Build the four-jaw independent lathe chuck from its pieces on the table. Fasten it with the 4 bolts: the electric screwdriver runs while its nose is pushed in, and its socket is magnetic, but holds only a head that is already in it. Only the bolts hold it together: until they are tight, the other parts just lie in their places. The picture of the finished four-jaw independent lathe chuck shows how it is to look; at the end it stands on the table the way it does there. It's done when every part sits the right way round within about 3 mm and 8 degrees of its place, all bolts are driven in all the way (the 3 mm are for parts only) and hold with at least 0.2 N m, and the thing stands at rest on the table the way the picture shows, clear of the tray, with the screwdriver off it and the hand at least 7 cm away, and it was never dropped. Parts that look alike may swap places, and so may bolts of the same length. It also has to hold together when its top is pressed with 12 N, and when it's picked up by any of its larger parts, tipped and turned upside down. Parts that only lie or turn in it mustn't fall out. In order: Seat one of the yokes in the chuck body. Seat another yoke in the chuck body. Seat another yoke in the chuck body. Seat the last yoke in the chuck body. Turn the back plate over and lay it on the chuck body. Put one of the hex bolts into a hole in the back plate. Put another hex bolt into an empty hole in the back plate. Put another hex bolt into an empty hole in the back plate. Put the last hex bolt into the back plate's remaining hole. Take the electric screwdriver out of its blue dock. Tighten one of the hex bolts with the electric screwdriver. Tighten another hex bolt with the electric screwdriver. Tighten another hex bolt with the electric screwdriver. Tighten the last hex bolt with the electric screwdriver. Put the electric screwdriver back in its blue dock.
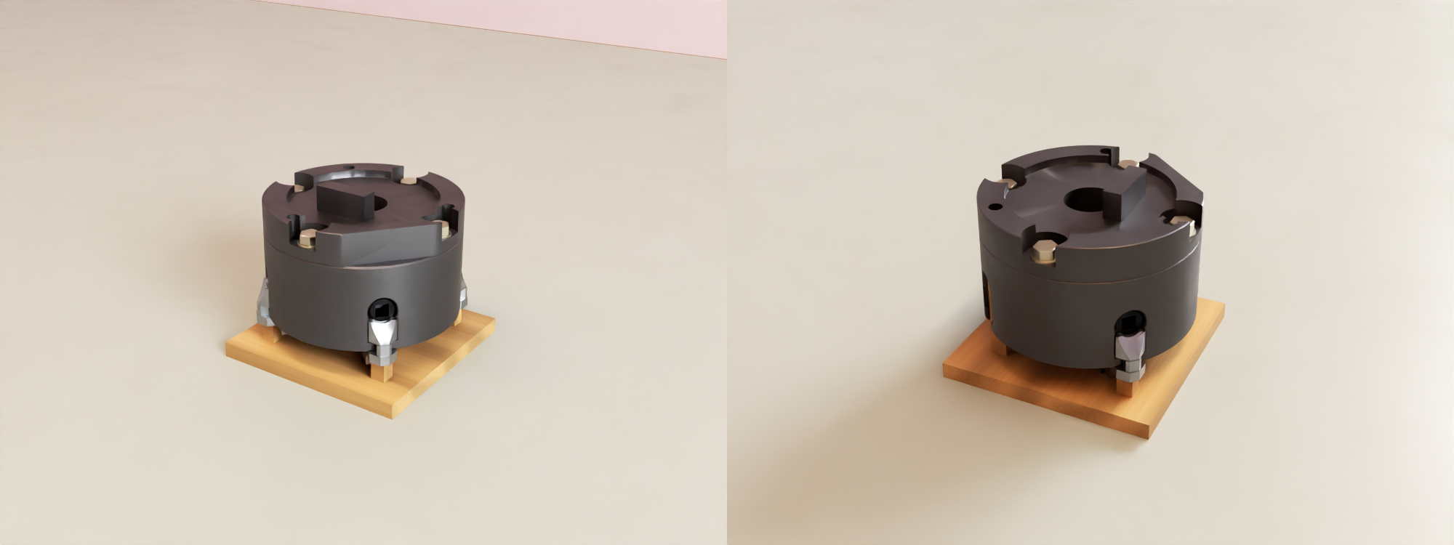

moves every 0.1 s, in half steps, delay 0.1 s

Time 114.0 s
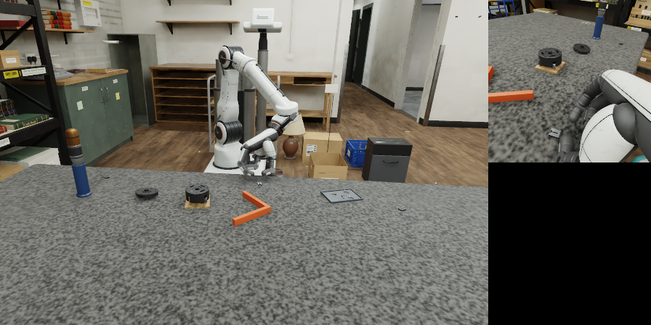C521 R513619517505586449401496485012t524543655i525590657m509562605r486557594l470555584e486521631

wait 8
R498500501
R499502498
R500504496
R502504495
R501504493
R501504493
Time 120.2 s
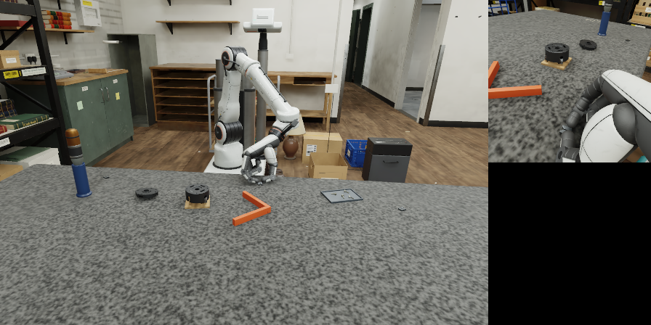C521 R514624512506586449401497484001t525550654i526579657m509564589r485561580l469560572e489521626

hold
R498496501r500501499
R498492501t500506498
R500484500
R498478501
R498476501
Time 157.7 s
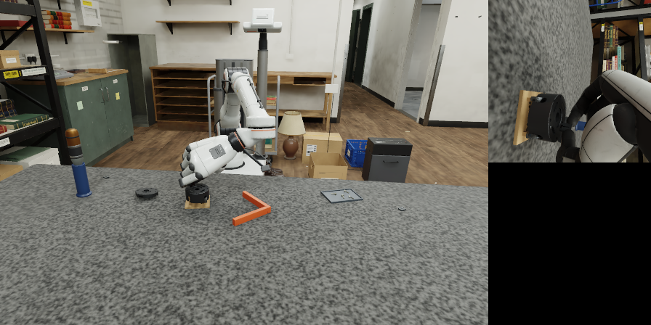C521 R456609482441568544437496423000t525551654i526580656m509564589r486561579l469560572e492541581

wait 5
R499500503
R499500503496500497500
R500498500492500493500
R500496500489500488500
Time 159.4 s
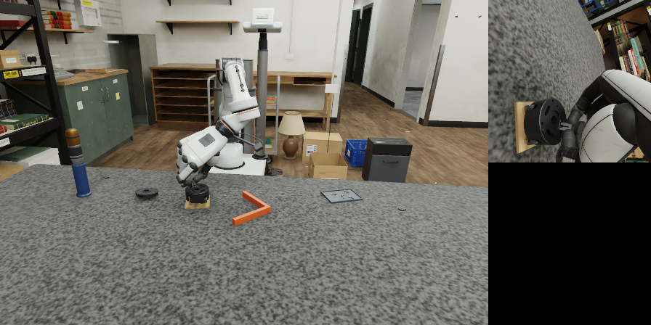C521 R457609482462589526435495424000t525551654i526580656m509564589r486561579l469560572e486531595

hold
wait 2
R499500503
R499502503
R499502503
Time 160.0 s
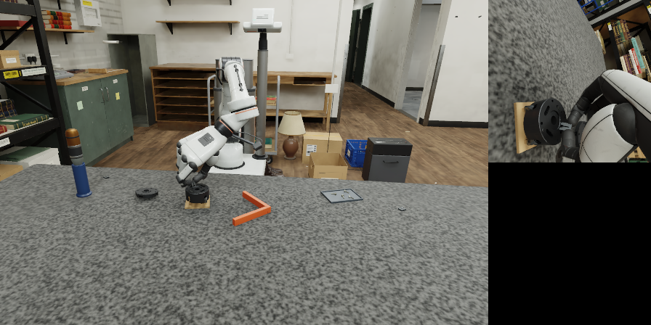C521 R457610482462589526435495424000t525551654i526580656m509564589r486561579l469560572e486531595

R499502503
R497502504
hold
R496502502
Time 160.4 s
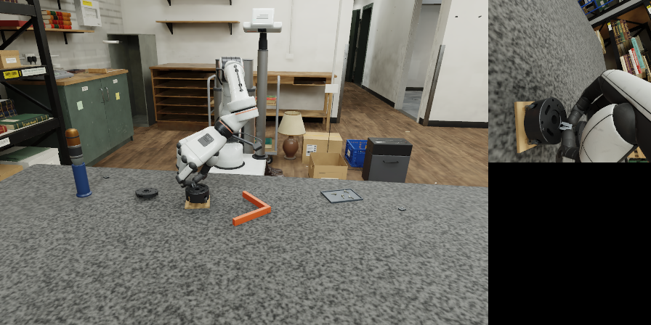C521 R456610482462589525436495424000t525551654i526580656m509564589r486561579l469560572e486531595

R494502501
hold
R497500504
R498500505501500502500
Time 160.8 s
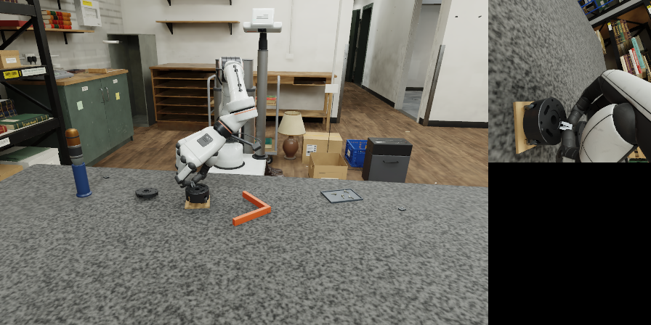C521 R456610482462589525436495424000t525551654i526580656m509564589r486561579l469560572e486531595

R499500507505500504500
R500500504509500509500
R502500499512500514500
R501502497516500517500
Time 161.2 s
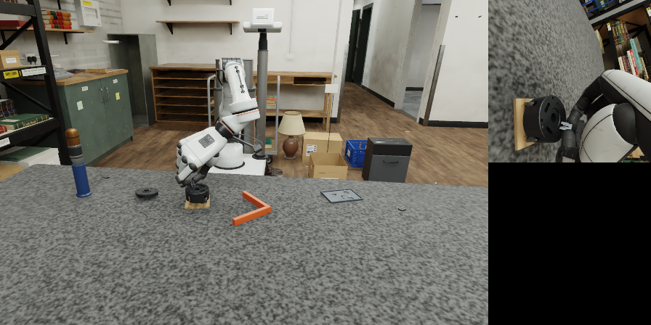C521 R456610482458586529436495423000t525551654i526580656m509564589r486561579l469560572e487532594

R500502496518500520500t502514494
R503502496518500522500
R505502497518500522500
R504502500520500521500
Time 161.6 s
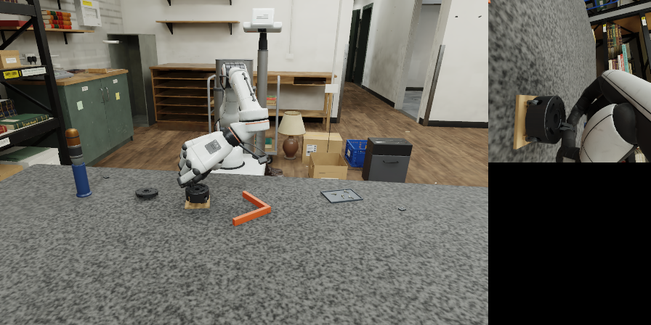C521 R456609482445574540437495423000t525551654i526580656m509564589r486561579l469560572e491538584

R506504499521500523500
R506502499518500520500
R504502498512500514500
R500502500508500507500
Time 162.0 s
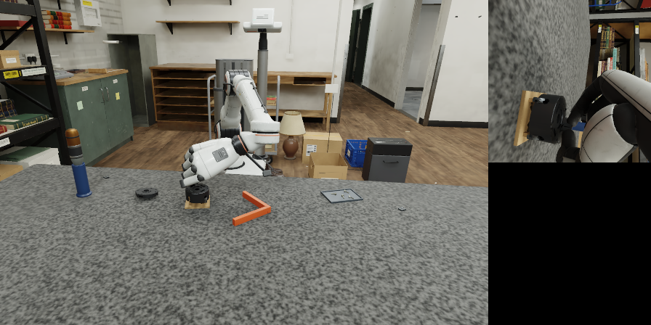C521 R457608481436561547438495422000t525551654i526580656m509564589r486561579l469560572e494544578

R500500500
R500500500500500500500
R501498502496500497500
R499498503494500492500
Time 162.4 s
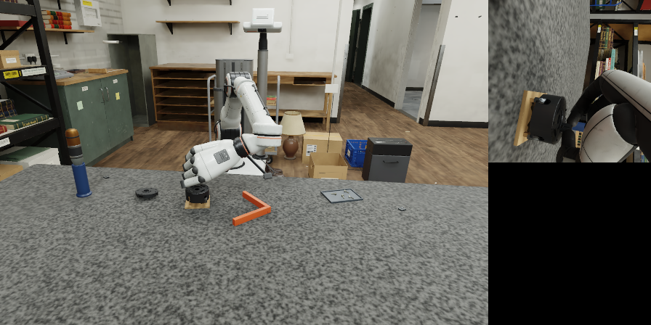C521 R457608481436560548438495422000t525551654i526580656m509564589r486561579l469560572e495544578

R496498505489500488500
R494500506490500490500
hold
R499498503
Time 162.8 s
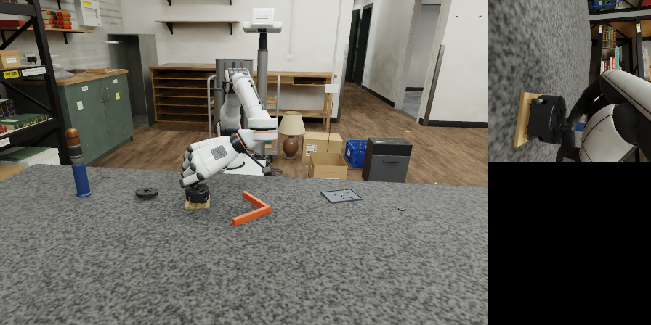C521 R457609481440567544437495422000t525551654i526580656m509564589r486561579l469560572e493541581

hold
hold
hold
hold
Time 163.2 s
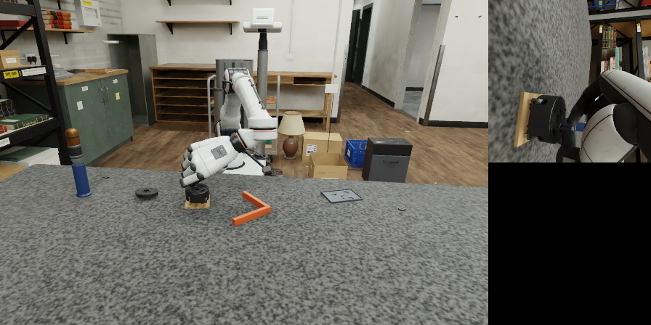C521 R457608481440567544437495422000t525551654i526580656m509564589r486561579l469560572e493541581

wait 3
R498498501499500498500
R496498502497500495500
R495496503494500489500t502514493
R493494504489500483500
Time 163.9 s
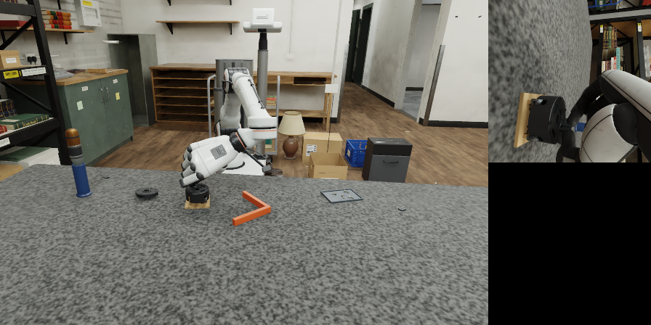C521 R457609481442569543437496422000t525551654i526580656m509564589r486561579l469560572e492540582

R492492506483500477500i502487494
R493492508480500475500
R495496507480500475500
R497498506482500480500
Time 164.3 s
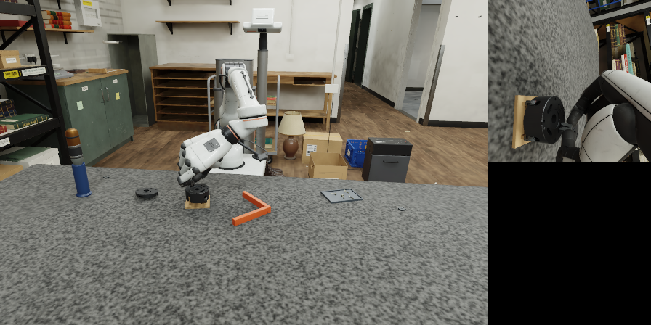C521 R456608482454582535437497423000t525552653i526581656m509564589r486561579l469560572e488534590

R497498504486500487500t502514494i503486493
R497498504491500491500
hold
hold
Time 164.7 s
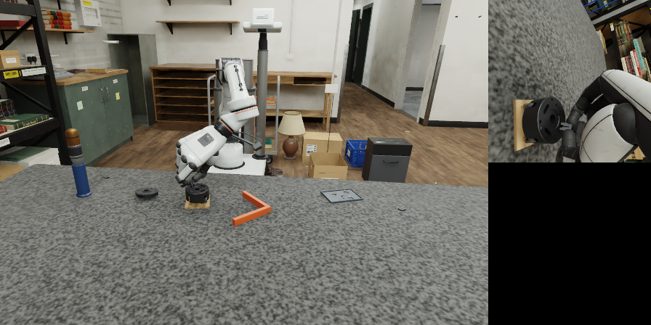C521 R456609482462588528436497423000t525552654i527581657m509564589r486561579l469560572e486531594

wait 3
R498500501
R499502503
R500504504i502486492
R500502504
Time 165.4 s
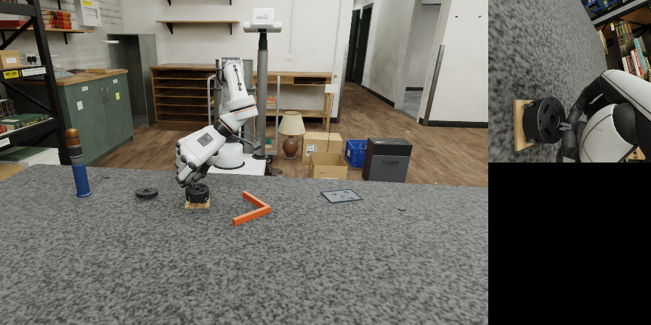C521 R456610482462588528436497423000t525552654i527581657m509564589r486561579l469560572e486531594

R497502504
R496502502
R496502500
R496502500
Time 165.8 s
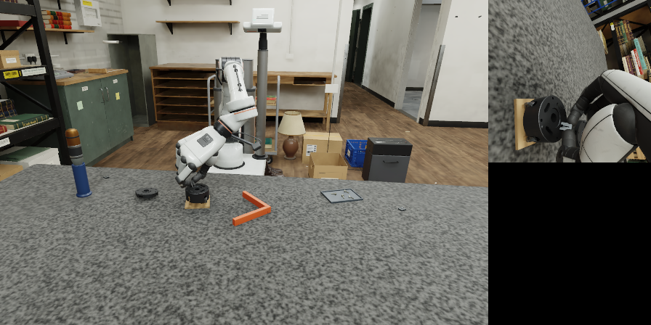C521 R456610482462588527436497423000t525552654i526580656m509564589r486561579l469560572e486531594

R496502505
R498502505503500501500
R501500506504500503500
R500500504506500508500
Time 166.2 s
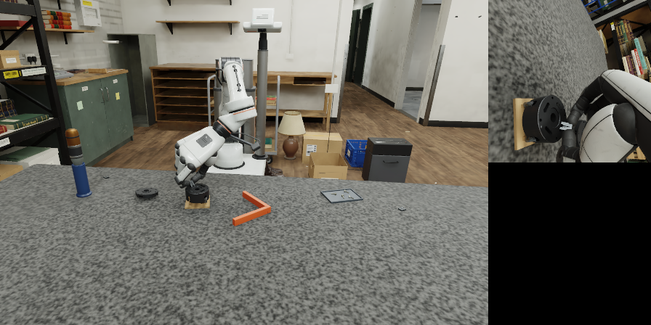C521 R455610483462588528436497423000t525552653i526581656m509564589r486561579l469560572e486531594

R501500502511500512500
R501502497514500518500
R501502497517500518500
R501500497518500520500
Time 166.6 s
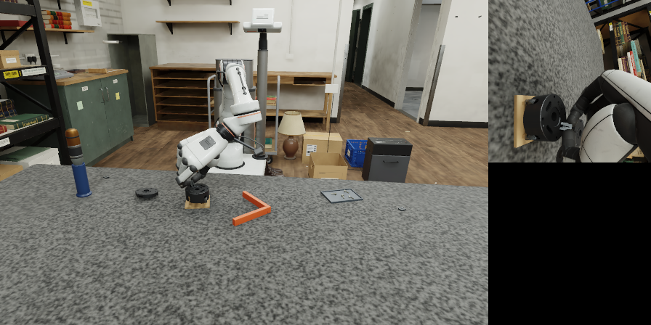C521 R455610483454581535437497423000t524552653i526580656m509564589r486561579l469560572e489535588

R504502498518500522500
R506502499521500523500t503513494
R506502499521500523500
R506502499518500522500
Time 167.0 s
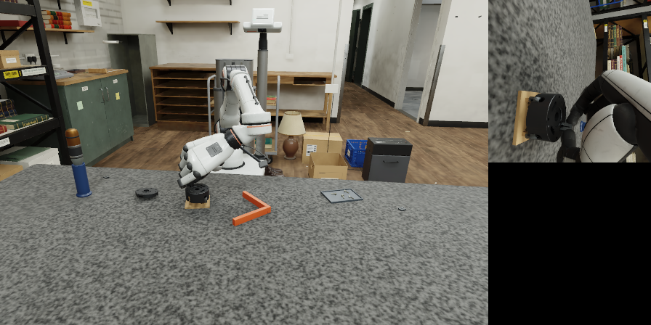C521 R456609482442568545437498422000t524552653i526580656m509564589r486561579l469560572e492541580

R504500500513500516500
R502500499509500509500
R502500499
hold
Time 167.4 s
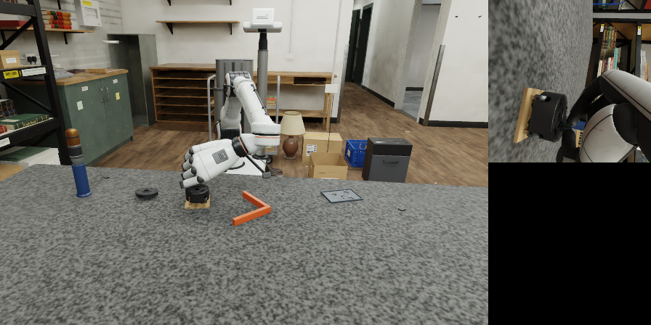C521 R456608482436559550437498422000t525552653i526580656m509564589r486561579l469560572e494545577

R500500500499500498500
R501498502494500494500
R497498504491500491500t504513494
R496498505490500490500
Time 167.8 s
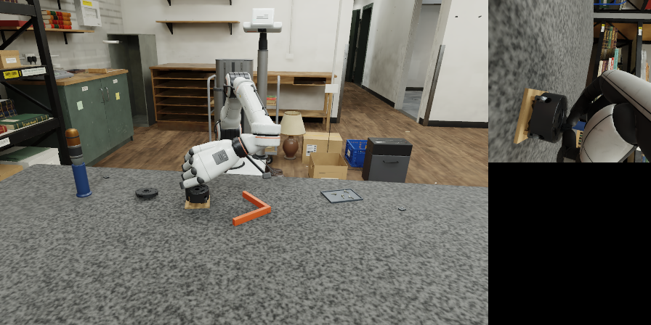C521 R456608482437561549437498422000t524552653i526580656m509564589r486561579l469560572e494544578

R497498504494500492500
hold
hold
hold
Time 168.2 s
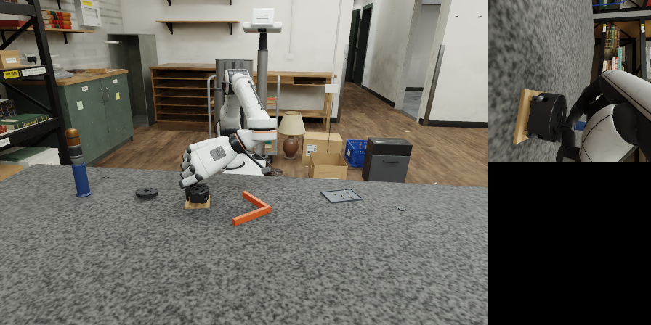C521 R456609482440565547437498422000t525552653i526580656m509564589r486561579l469560572e493542580

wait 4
R497498504497496499500
R496498505497494499500
R496498505495492496500t503513495
R496500505494496494500
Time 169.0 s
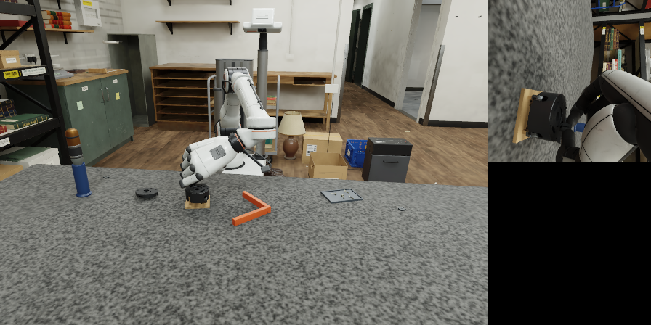C521 R456609482439566544440497420000t525552653i526580656m509564589r486561579l469560572e492540583

R497498506495506496500
R497498504499512498500
R500500500503514501500
R501500497505510504500
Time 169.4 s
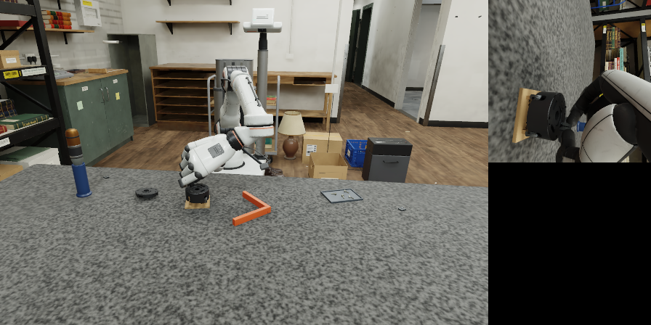C521 R456609483443569544437497422000t525551654i526580656m509564589r486561579l469560572e492540582

R501500497506500506500
R502500499505492504500
R503500501503488505500
R501498502502492504500
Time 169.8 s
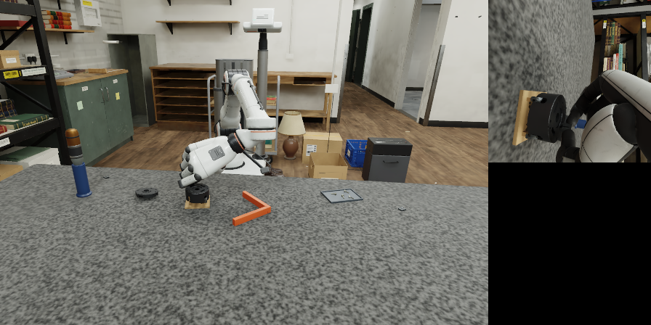C521 R456609482440565547437498422000t525551654i526580656m509564589r486561579l469560572e493542580

R499498503499500498500
R497500504498504496500
hold
hold
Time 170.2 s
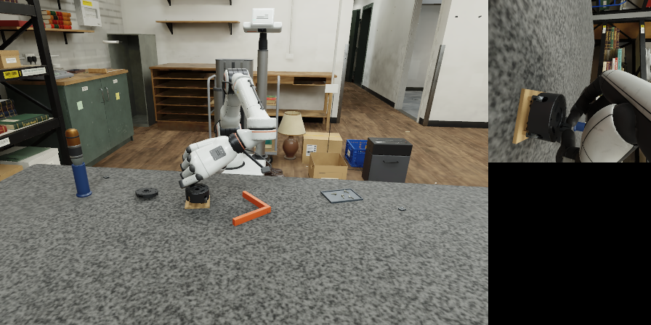C521 R456609482440566546437498422000t525551654i526580656m509564589r486561579l469560572e493542580

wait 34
Rt503513495
hold
hold
hold
hold
hold
hold
hold
hold
hold
hold
hold
hold
hold
hold
hold
hold
Ri502486492
hold
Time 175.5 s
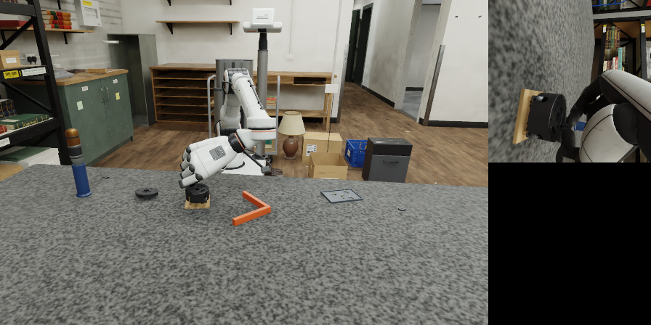C521 R456609482440566546437498422000t525551654i526580656m509564589r486561579l469560572e493542580

hold
hold
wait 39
R499498503
hold
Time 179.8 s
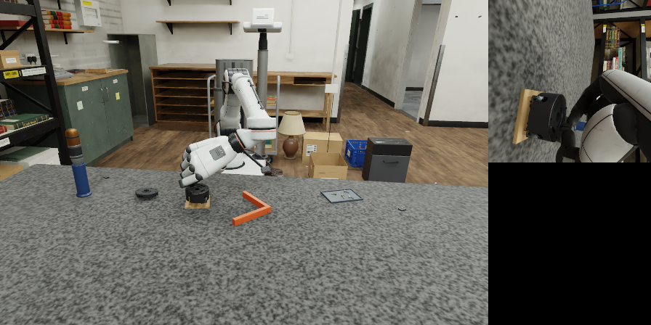C521 R456609482440566546437498422000t525551654i526580656m509564589r486561579l469560572e493542580

R499496503496500497500
R499492503492500493500
R497490504489500488500
R497488504482500480500
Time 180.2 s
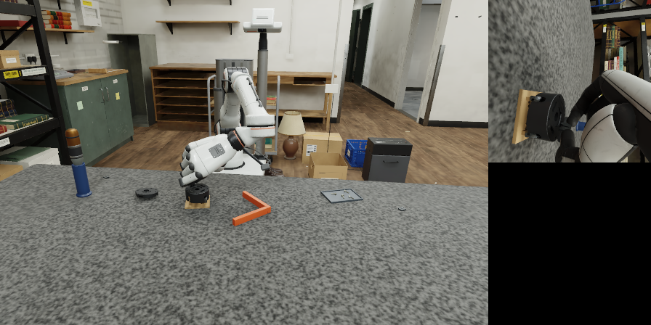C521 R456608482444571543437498422000t526551654i526580656m509564589r486561579l469560572e491539583

R496488505478500476500
R496488505477500474500
R496490505479500477500
R496492505484500483500
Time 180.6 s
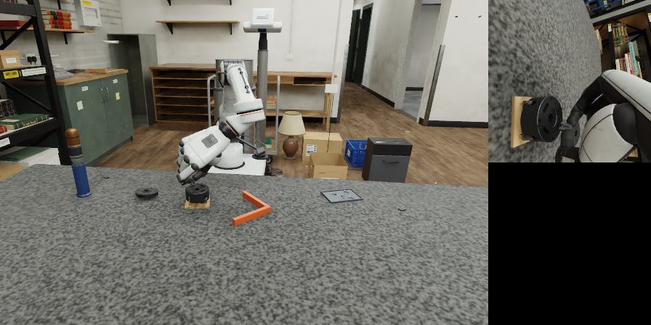C521 R456607482458585531437497423000t526551654i526580656m509564589r486561579l469560572e487533592

R497496504490500490500t501514494
hold
hold
hold
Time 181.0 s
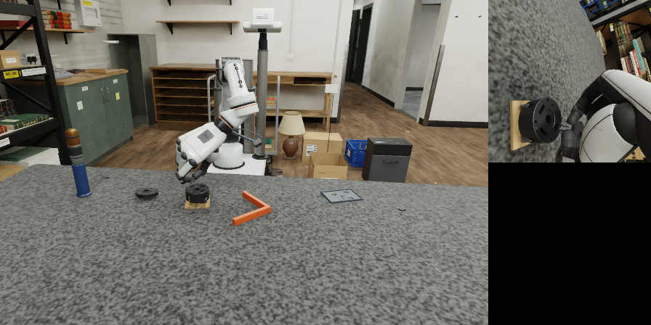C521 R456607482462588528436497423000t525551654i526580656m509564589r486561579l469560572e486531595

hold
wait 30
R498500501501500502500
R498502501502500504500
R498506501504500507500
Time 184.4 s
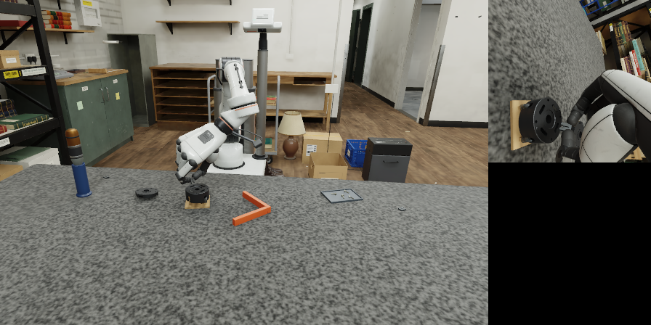C521 R456607482460587528437496423000t525551654i526580656m509564589r486561579l469560572e487532594

R499506503503500510500
R499504503503500510500
R499502503504502507500
R498502501
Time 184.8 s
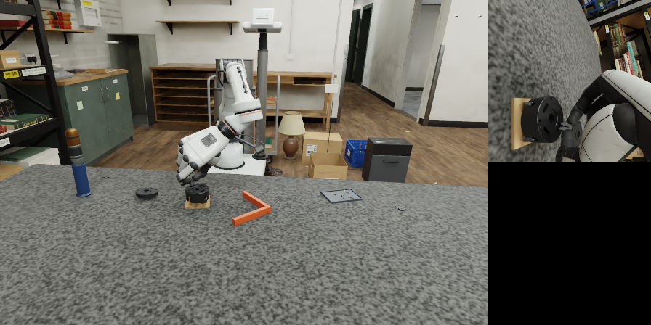C521 R456608482455584531436494423000t525551654i526580656m509564589r486561579l469560572e488533592

hold
hold
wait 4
Rt501513494
hold
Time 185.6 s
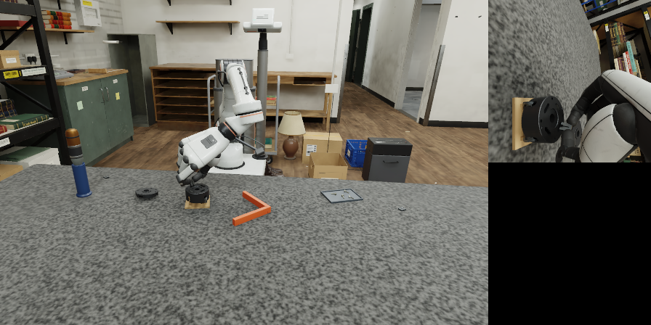C521 R456608482455584531436494423000t525551654i526580656m509564589r486561579l469560572e488533591

hold
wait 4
R499500503
R499502503
hold
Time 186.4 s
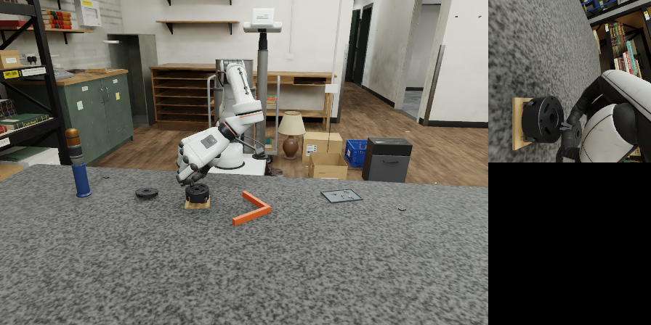C521 R456609482455584531436494423000t525551654i526580656m509564589r486561579l469560572e488533591

R498500501
R498502501
hold
R499500503
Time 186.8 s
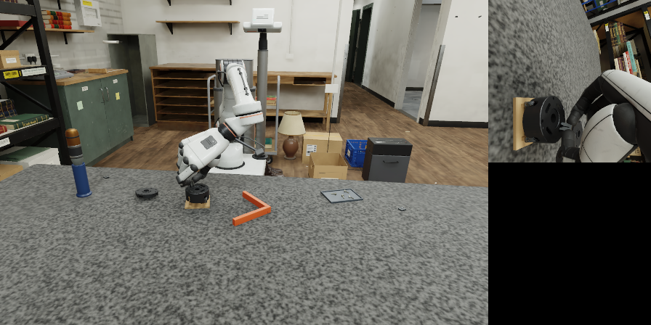C521 R456609482455584531436494423000t525551654i526580656m509564589r486561579l469560572e488533591

R499500503
R501502502
hold
hold
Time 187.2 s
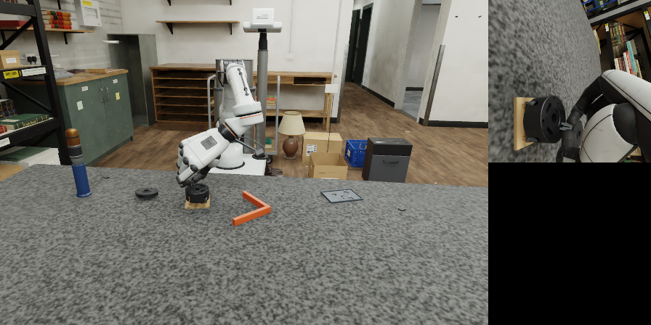C521 R456610482455584531436494423000t525551654i526580656m509564589r486561579l469560572e488533591

hold
hold
R499500503
hold
hold
